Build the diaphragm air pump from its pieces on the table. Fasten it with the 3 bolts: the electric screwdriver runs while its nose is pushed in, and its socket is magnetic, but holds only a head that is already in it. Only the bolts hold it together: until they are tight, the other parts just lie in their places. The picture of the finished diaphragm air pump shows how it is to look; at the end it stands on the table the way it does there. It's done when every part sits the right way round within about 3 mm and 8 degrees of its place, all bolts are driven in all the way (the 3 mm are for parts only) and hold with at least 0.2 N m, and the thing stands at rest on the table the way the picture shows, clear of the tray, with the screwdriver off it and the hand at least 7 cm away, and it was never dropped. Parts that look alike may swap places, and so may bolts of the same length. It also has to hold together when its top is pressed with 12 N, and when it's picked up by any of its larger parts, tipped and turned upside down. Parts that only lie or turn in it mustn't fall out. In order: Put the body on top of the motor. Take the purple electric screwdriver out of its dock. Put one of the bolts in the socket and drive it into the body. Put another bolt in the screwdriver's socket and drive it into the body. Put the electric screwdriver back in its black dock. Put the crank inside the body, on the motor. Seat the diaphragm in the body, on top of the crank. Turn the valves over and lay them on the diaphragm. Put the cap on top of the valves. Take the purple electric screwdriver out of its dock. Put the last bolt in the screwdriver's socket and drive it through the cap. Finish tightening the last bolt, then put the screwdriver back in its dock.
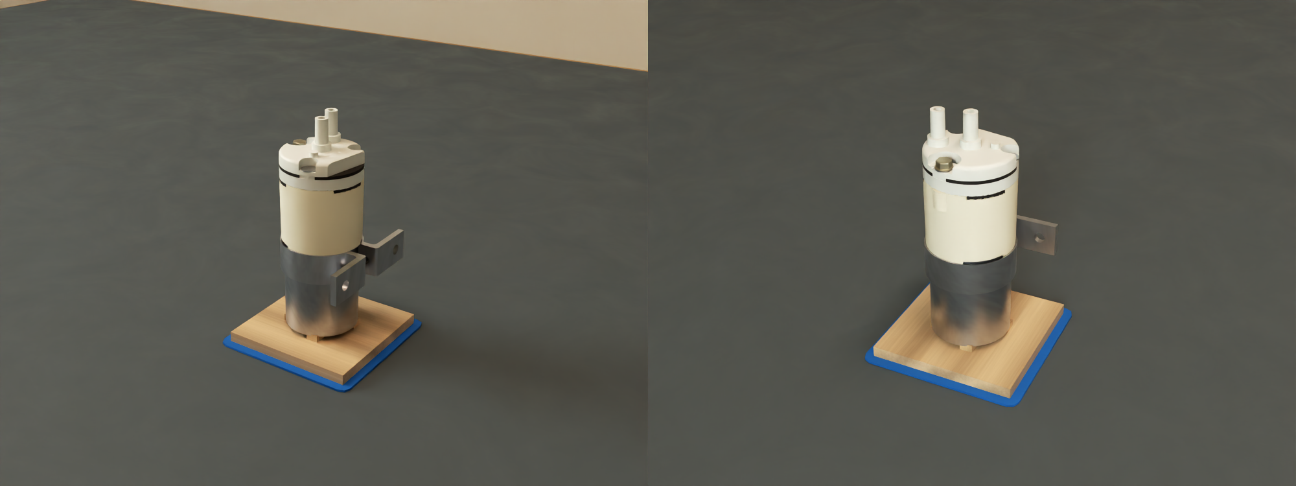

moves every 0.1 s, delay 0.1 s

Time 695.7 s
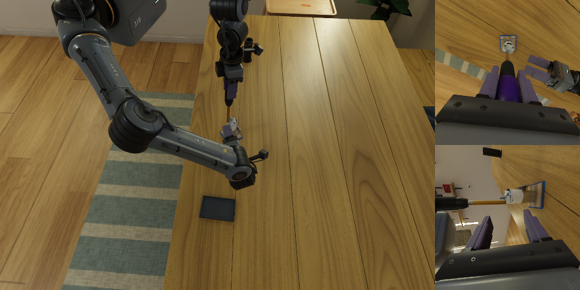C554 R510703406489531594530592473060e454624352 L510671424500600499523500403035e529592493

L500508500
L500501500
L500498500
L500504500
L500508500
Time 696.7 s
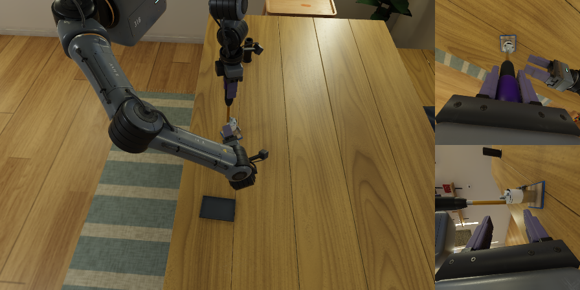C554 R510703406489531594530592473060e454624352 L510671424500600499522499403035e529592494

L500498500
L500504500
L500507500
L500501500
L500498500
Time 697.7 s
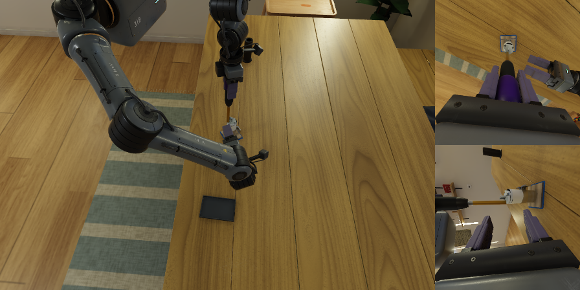C554 R510703406489531594530592473060e454624352 L510671424500600499523500403035e529592493

L500508500
L500501500
L500498500
L500504500
L500508500
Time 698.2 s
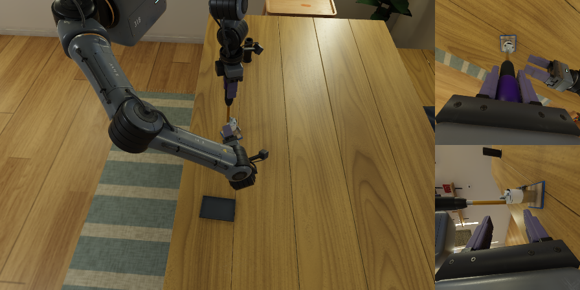C554 R510703406489531594530592473060e454624352 L510670424500600499522499403035e529592493

L500501500
L500498500
L500504500
L500508500
L500501500
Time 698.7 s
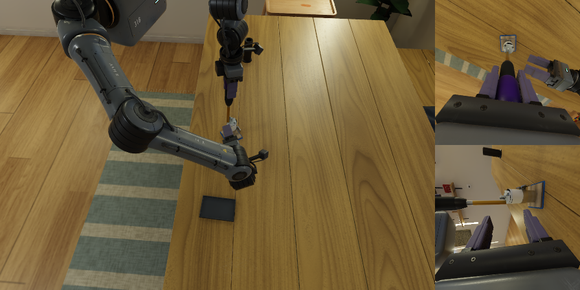C554 R510703406489531594530592473060e454624352 L510671424500600499522499403035e529592493

L500498500
L500504500
L500508500
L500501500
L500496500
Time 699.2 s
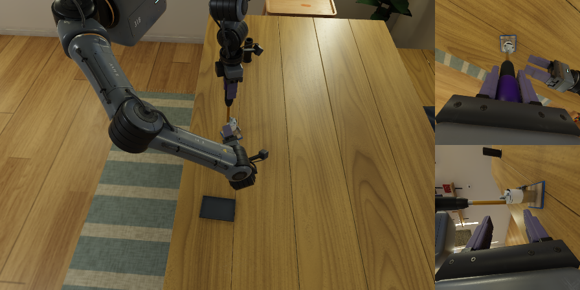C554 R510703406489531594530592473060e454624352 L510671424500600499523500403035e529592493

hold
hold
hold
hold
L500501500
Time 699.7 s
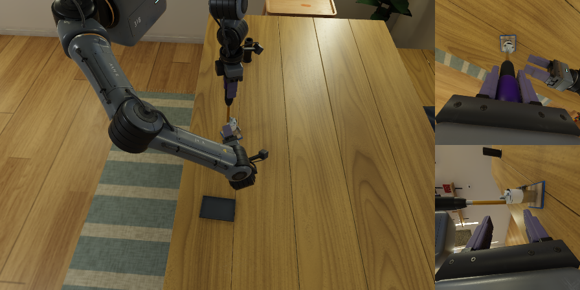C554 R510703406489531594530592473060e454624352 L510670424500600499522499402035e529591494

L500506500
L500508500
L500501500
L500498500
L500504500
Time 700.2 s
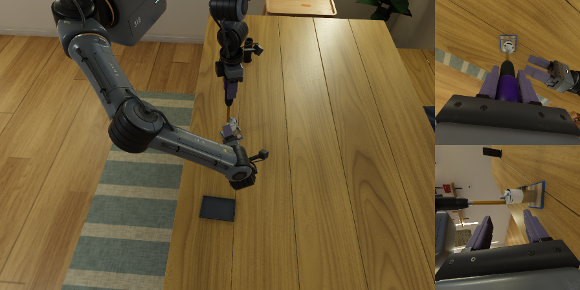C554 R510703406489531594530592473060e454624352 L510671424500600499523499403035e529592493

L500507500
L500501500
L500498500
L500504500
L500508500
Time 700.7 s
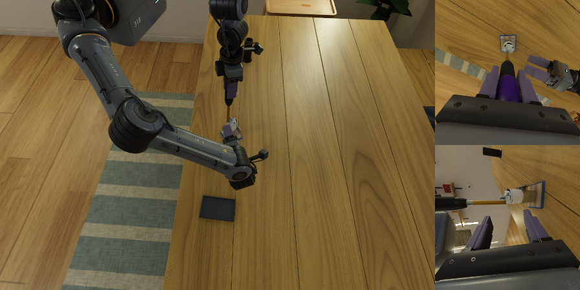C554 R510703406489531594530592473060e454624352 L510670424500600499522499403035e529592493

L500501500
L500498500
L500504500
L500508500
L500501500
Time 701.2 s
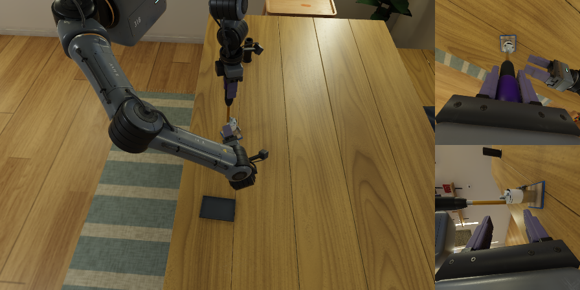C554 R510703406489531594530592473060e454624352 L510671424500600499522499403035e529592493

L500498500
L500504500
L500508500
L500501500
L500498500
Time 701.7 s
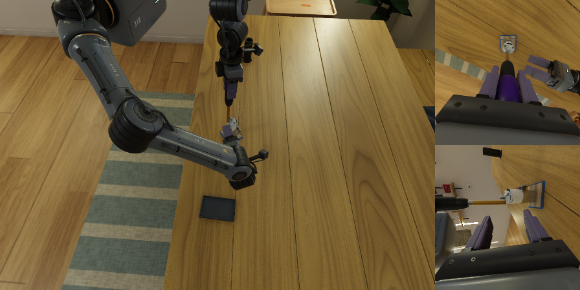C554 R510703406489531594530592473060e454624352 L510671424500600499523500403035e529592493

L500504500
L500508500
L500501500
L500498500
L500504500
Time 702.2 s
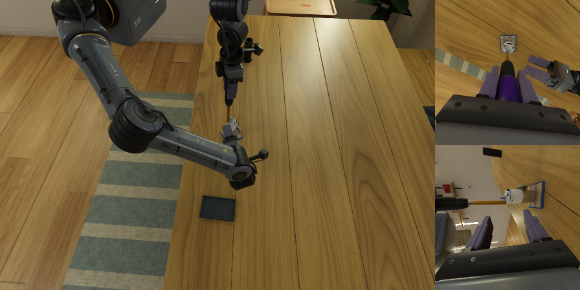C554 R510703406489531594530592473060e454624352 L510671424500600499523500403035e529592493

L500508500
L500501500
L500498500
L500504500
L500508500
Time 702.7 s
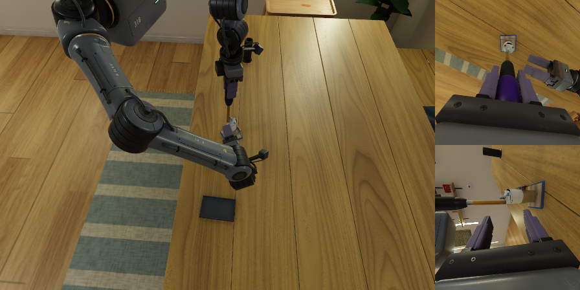C554 R510703406489531594530592473060e454624352 L510670424500600499522500403035e529592493

L500501500
L500498500
L500504500
L500508500
L500501500
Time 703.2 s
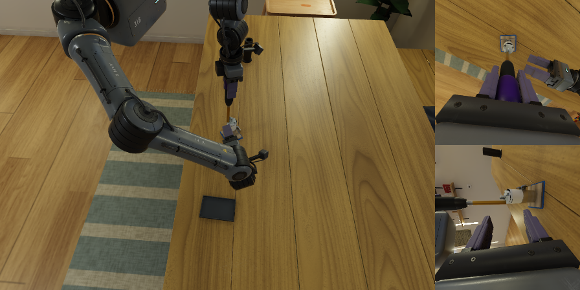C554 R510703406489531594530592473060e454624352 L510671424500600499522499403035e529592493

L500498500
L500504500
L500508500
L500501500
L500498500
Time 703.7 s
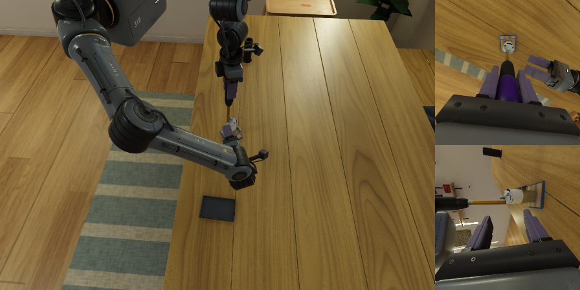C554 R510703406489531594530592473060e454624352 L510671424500600499523500403035e529592493

L500504500
L500508500
L500501500
L500498500
L500504500
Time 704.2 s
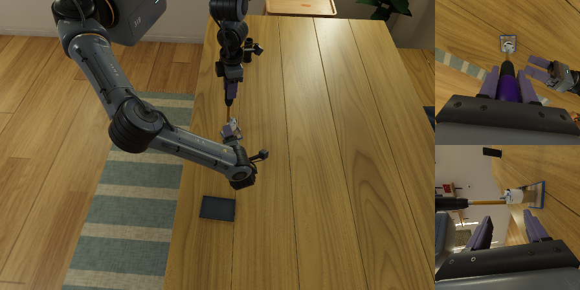C554 R510703406489531594530592473060e454624352 L510671424500600499523500403035e529592493

L500508500
L500501500
L500498500
L500504500
L500508500
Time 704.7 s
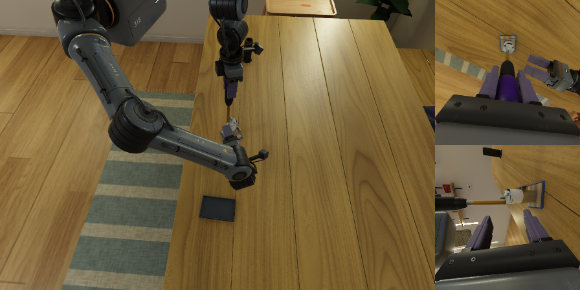C554 R510703406489531594530592473060e454624352 L510670424500600499522500403035e529592493

L500501500
L500498500
L500504500
L500508500
L500501500
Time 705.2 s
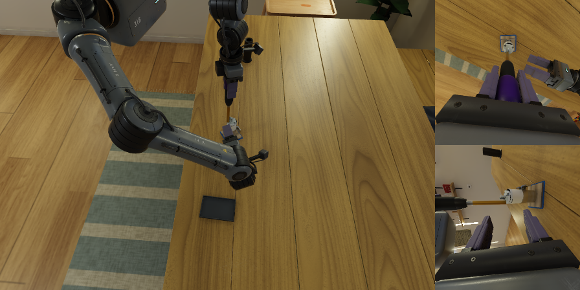C554 R510703406489531594530592473060e454624352 L510671424500600499522499403035e529592493

L500498500
L500504500
L500508500
L500501500
L500498500
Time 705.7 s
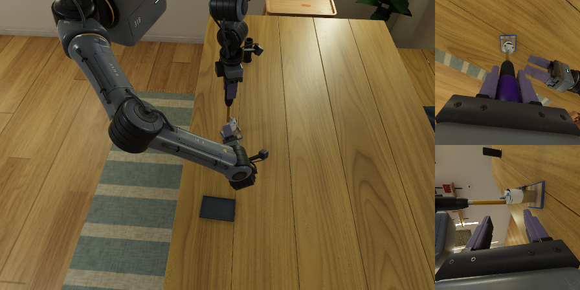C554 R510703406489531594530592473060e454624352 L510671424500600499523500403035e529592493

L500504500
L500508500
L500501500
L500498500
L500504500
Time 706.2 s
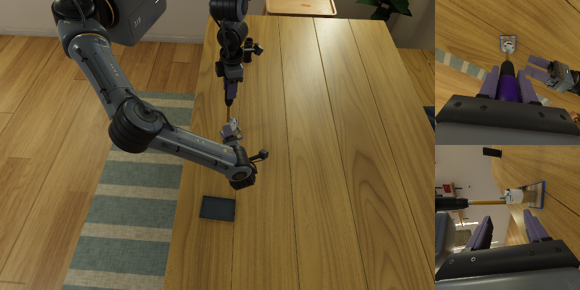C554 R510703406489531594530592473060e454624352 L510671424500600499523500403035e529592493

L500508500
L500501500
L500498500
L500504500
L500508500
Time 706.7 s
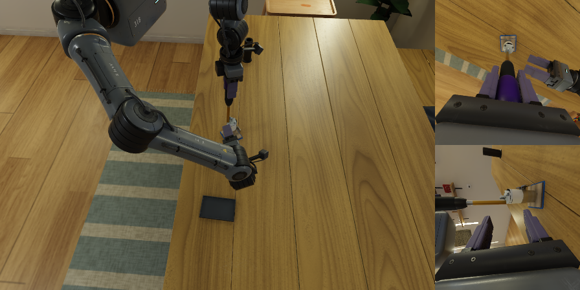C554 R510703406489531594530592473060e454624352 L510670424500600499523500403035e529592493

L500501500
L500498500
L500504500
L500508500
L500501500
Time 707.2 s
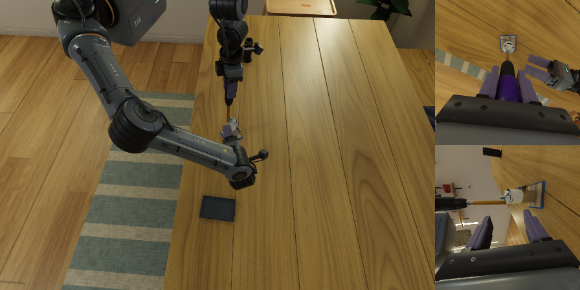C554 R510703406489531594530592473060e454624352 L510671424500600499522499402035e529592493

L500498500
L500504500
L500508500
L500501500
L500496500
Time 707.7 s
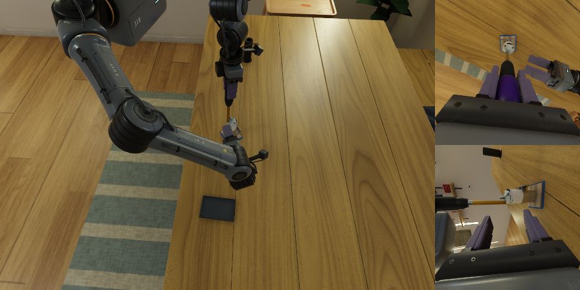C554 R510703406489531594530592473060e454624352 L510671424500600499523500403035e529592493

hold
hold
hold
hold
L500501500
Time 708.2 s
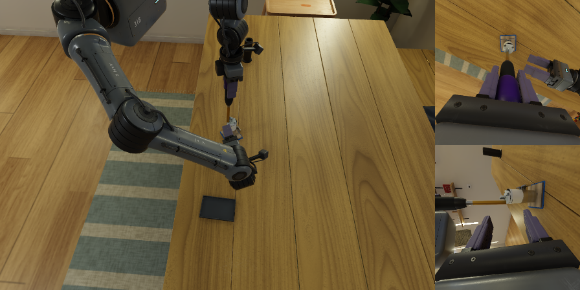C554 R510703406489531595530592473060e454624352 L510670424500600499522499402035e529591494

L500506500
L500508500
L500501500
L500498500
L500504500
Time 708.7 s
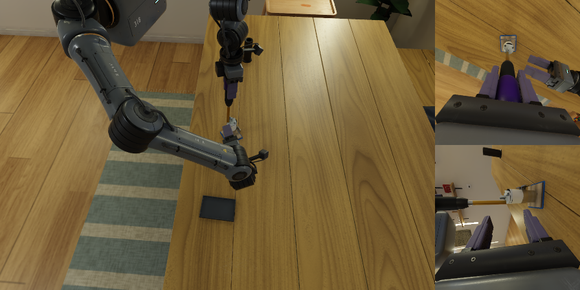C554 R510703406489531594530592473060e454624352 L510671424500600499523499403035e529592493

L500507500
L500501500
L500498500
L500504500
L500507500
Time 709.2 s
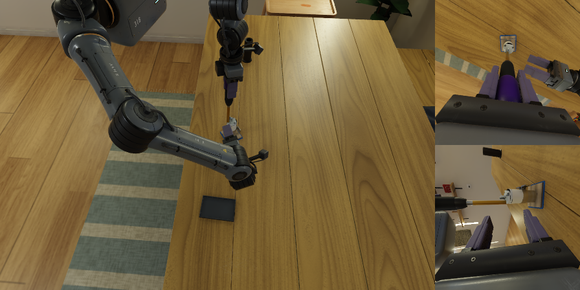C554 R510703406489531594530592473060e454624352 L510670424500600499522499403035e529592493

L500501500
L500498500
L500504500
L500508500
L500501500
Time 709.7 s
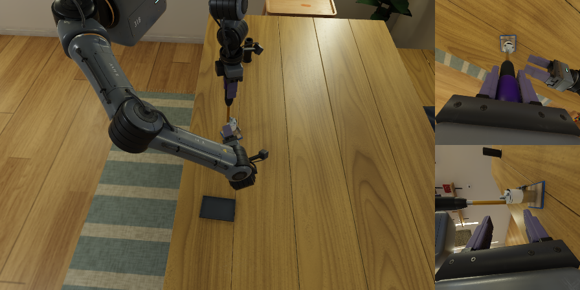C554 R510703406489531594530592473060e454624352 L510671424500600499522499403035e529592493

L500498500
L500504500
L500508500
L500501500
L500498500
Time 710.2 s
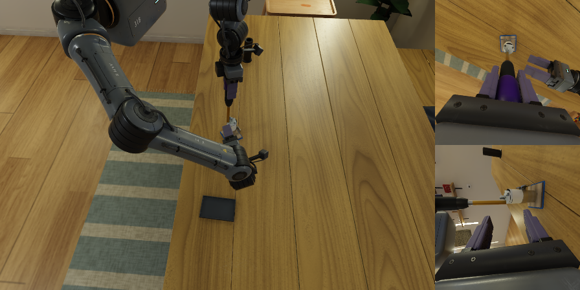C554 R510703406489531594530592473060e454624352 L510671424500600499523500403035e529592493

L500504500
L500508500
L500501500
L500498500
L500504500
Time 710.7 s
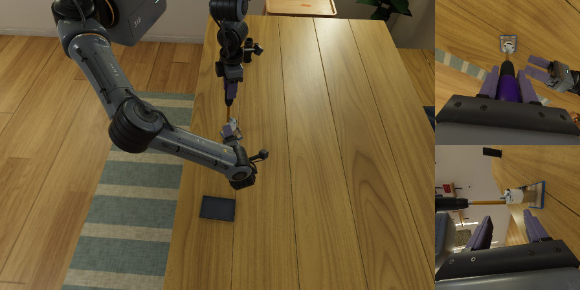C554 R510703406489531594530592473060e454624352 L510671424500600499523500403035e529592493

L500508500
L500501500
L500498500
L500504500
L500508500
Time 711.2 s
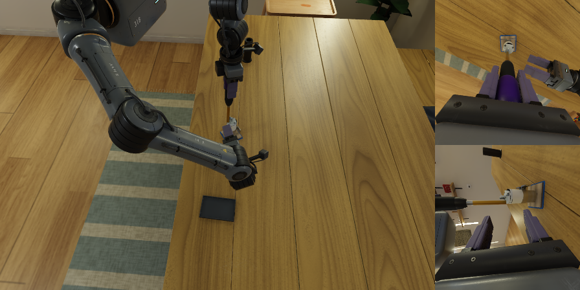C554 R510703406489531594530592473060e454624352 L510670424500600499522500403035e529592493

L500501500
L500498500
L500504500
L500508500
L500501500
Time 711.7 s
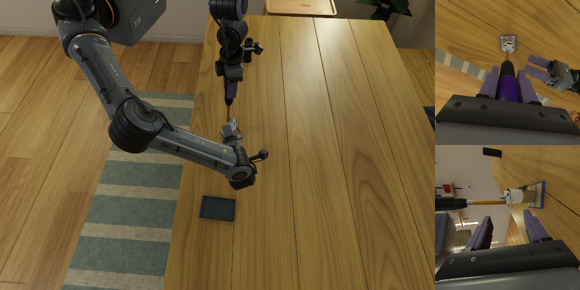C554 R510703406489531594530592473060e454624352 L510671424500600499522499403035e529592493

L500498500
L500504500
L500508500
L500501500
L500498500
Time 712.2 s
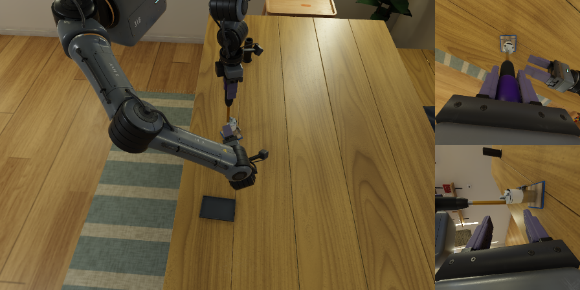C554 R510703406489531594530592473060e454624352 L510671424500600499523500403035e529592493

L500504500
L500508500
L500501500
L500498500
L500504500
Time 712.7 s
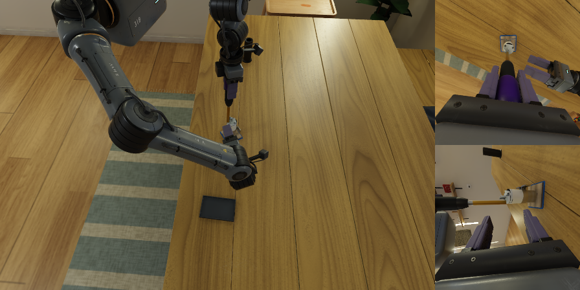C554 R510703406489531594530592473060e454624352 L510671424500600499523500403035e529592493

L500508500
L500501500
L500498500
L500504500
L500508500
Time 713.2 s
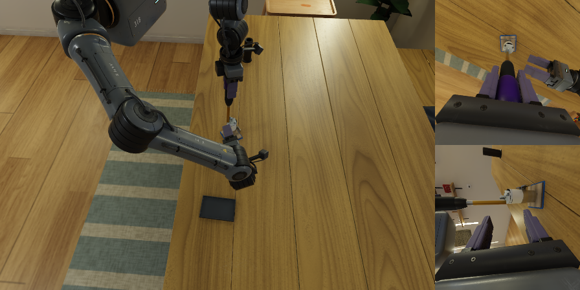C554 R510703406489531594530592473060e454624352 L510670424500600499522500403035e529592493

L500501500
L500498500
L500504500
L500508500
L500501500
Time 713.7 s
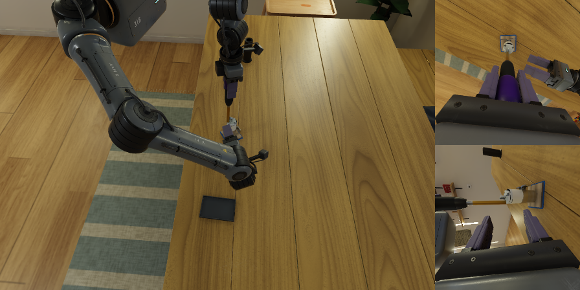C554 R510703406489531594530592473060e454624352 L510671424500600499522499403035e529592493

L500498500
L500504500
L500508500
L500501500
L500498500
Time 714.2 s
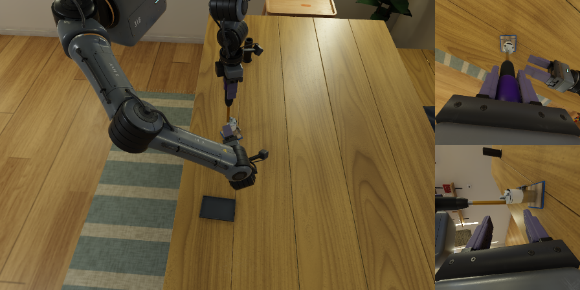C554 R510703406489531594530592473060e454624352 L510671424500600499523500403035e529592493

L500504500
L500508500
L500501500
L500498500
L500504500
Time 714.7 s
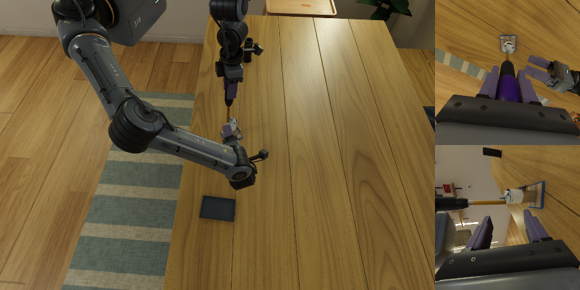C554 R510703406489531594530592473060e454624352 L510671424500600499523500403035e529592493

L500508500
L500501500
L500498500
L500504500
L500508500
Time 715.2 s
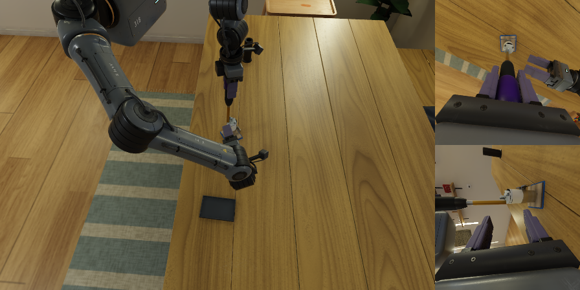C554 R510703406489531594530592473060e454624352 L510670424500600499522500403035e529592493

L500501500
L500498500
L500504500
L500508500
L500501500
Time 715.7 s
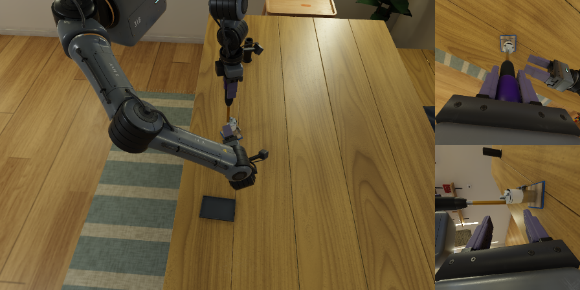C554 R510703406489531594530592473060e454624352 L510671424500600499522499403035e529592493

L500498500
L500504500
L500508500
L500501500
L500496500
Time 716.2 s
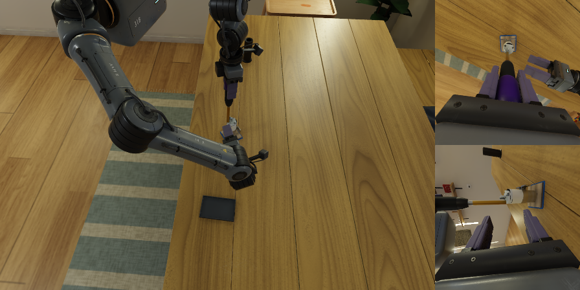C554 R510703406489531594530592473060e454624352 L510671424500600499523500403035e529592493

hold
hold
hold
hold
Le500495501
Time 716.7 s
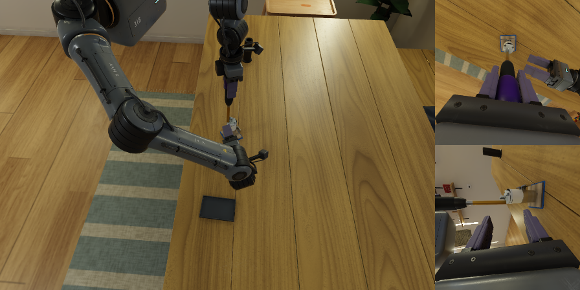C554 R510703406489531595530592473060e454624352 L510670424500600499522499402035e529591494

hold
hold
hold
hold
hold
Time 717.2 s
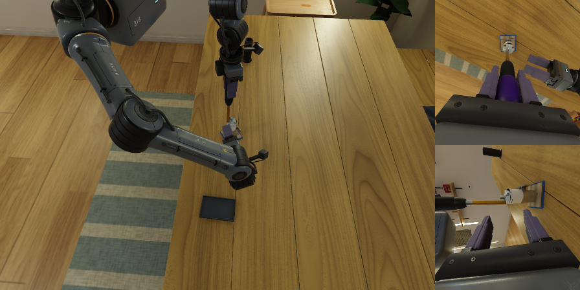C554 R510703406489531595530592473060e454624353 L510670424500600499522499402035e529590494

hold
hold
hold
hold
hold
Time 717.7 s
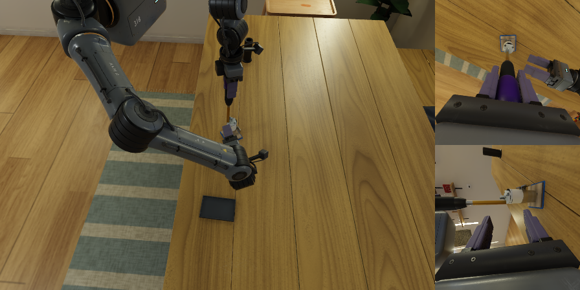C554 R510703406489531595530592473060e454624353 L510670424500600499522499402035e529590494

hold
hold
hold
hold
hold
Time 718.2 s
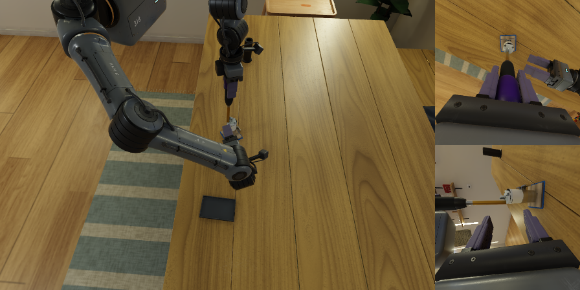C554 R510703406489531594530592473060e454624353 L510670424500600499522499402035e529590494

hold
hold
hold
hold
hold
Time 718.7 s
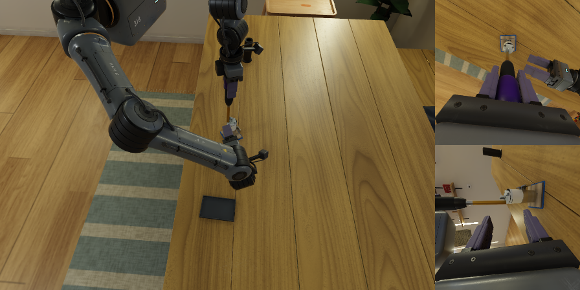C554 R510703406489531594530592473060e454624353 L510670424500600499522499402035e529590494

hold
hold
hold
hold
hold
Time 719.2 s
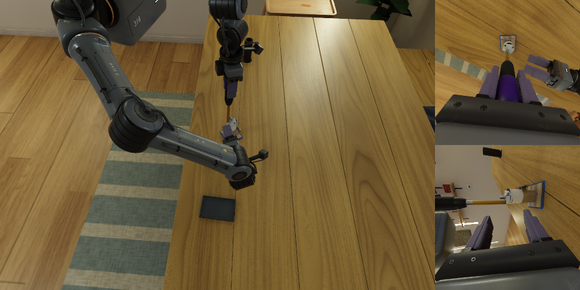C554 R510703406489531595530592473060e454624353 L510670424500600499522499402035e529590494

hold
hold
hold
hold
hold
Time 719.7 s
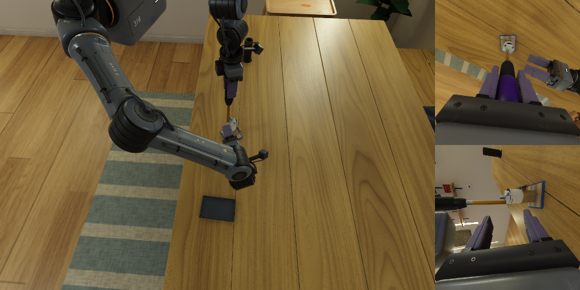C554 R510703406489531594530592473060e454624353 L510670424500600499522499402035e529590494

hold
hold
hold
hold
hold
